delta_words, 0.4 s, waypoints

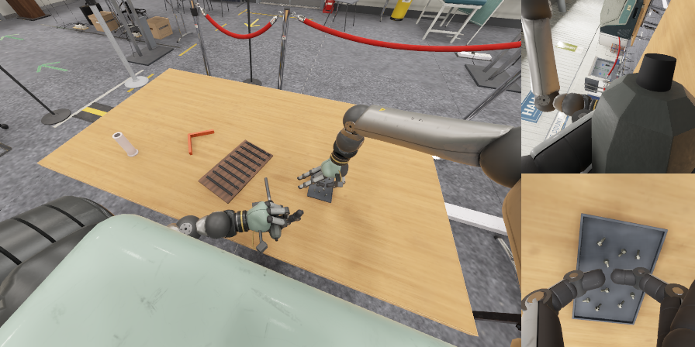R 259 611 362, -5 99 -12, -100 -4 7, 5, tips 0 -12 129, 23 103 129, 0 11 130, -23 103 129. L 109 470 193, 99 -10 12, 12 98 -14, 0, tips 0 1 139, 23 33 50, 0 17 78, -23 33 50. Base. Head 20 55. Camera 635, 0 82 57, 100 0 0

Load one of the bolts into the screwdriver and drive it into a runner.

R right 1 tipaway 0 open 1t500500500i500500500m500500500r500500500 L right 27 down 48 near 31 tipaway 8 cw 6 tipleft 6t500482492i500456470m500472442r500452469 B500500500
